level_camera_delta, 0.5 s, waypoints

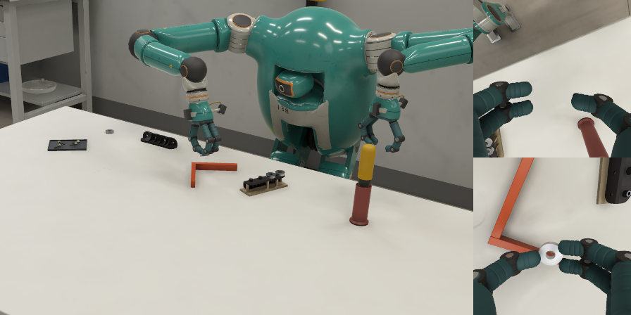R -53 699 1701, 17 95 -25, 54 -30 -79, 18, tips 0 -21 129, 12 14 130, -12 15 131. L 417 643 1663, 0 100 0, 58 0 -81, 41, tips 0 29 129, 12 -29 131, -12 -28 131. Base. Camera 772, 2 38 92, 100 -5 0

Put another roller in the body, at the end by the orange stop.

R600505440485500491486t500504498i500497499m500497498 L500500500500500500501t500501501i500500500m500500500 B500500500
